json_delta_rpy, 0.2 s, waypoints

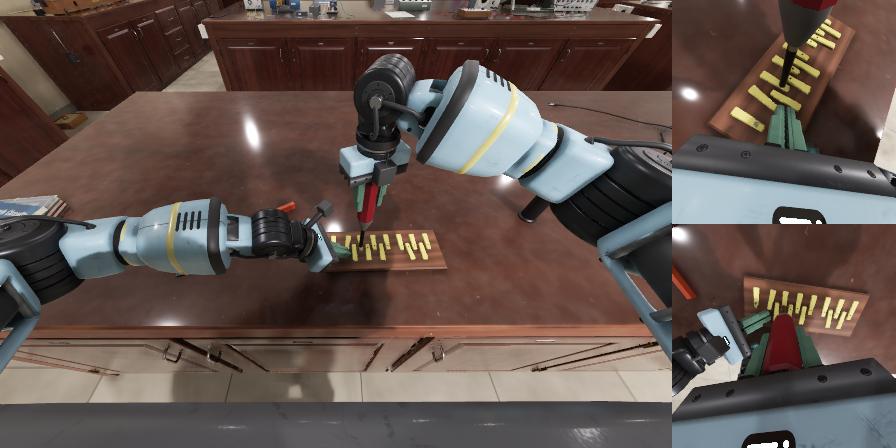R 539 -66 178, 0 0 -100, 38 -93 -1, 33. L 511 -20 32, 27 -65 -71, -93 -38 0, 2. Base. Head 0 50. Camera 204 0 506, 64 0 -77, 0 -100 0

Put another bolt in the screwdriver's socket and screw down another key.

{"right": {"position": {"x": 0.6, "y": 0.0, "z": -3.5}, "rotation": {"roll": 0.0, "pitch": 0.0, "yaw": -0.1}, "grip": 0.00}, "left": {"position": {"x": -0.4, "y": 2.2, "z": -6.7}, "grip": 0.00}}
